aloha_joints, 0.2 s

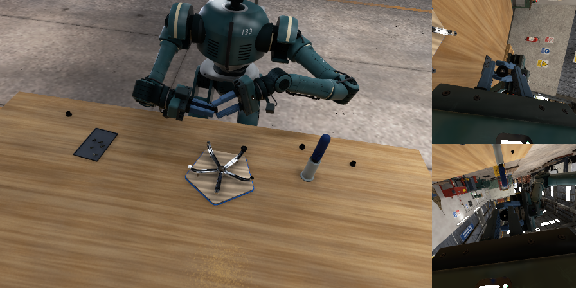R joints 50 12 -16 87 -84 82 135, 520 -12 242, 0 98 -17, -100 0 0, 16. L joints 77 44 -65 112 -104 36 91, 521 11 254, 49 -82 -30, 1 -34 94, 34. Torso joints 255. Base. Camera 1185 67 808, -68 -5 -73, -15 99 6
[1.345, 0.772, -1.138, 1.956, -1.811, 0.626, 1.581, 0.31, 0.877, 0.210, -0.275, 1.519, -1.467, 1.437, 2.364, 0.15, 0.255, 0.000, 0.000, 0.000]

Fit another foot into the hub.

[1.344, 0.771, -1.138, 1.962, -1.834, 0.629, 1.605, 0.00, 0.877, 0.210, -0.274, 1.519, -1.467, 1.437, 2.364, 0.00, 0.255, 0.000, 0.000, 0.000]
